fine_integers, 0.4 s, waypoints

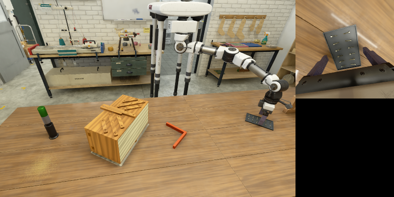R 819 356 792, 0 0 -100, 73 -68 0, 110. Base. Camera 1420 -465 1380, -83 14 -54, 15 99 2
81937,35565,79161,28827,12481,-35,11000,0,0,0

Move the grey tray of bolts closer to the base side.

81913,35574,77354,28893,12270,-6,11000,-5,-23,0
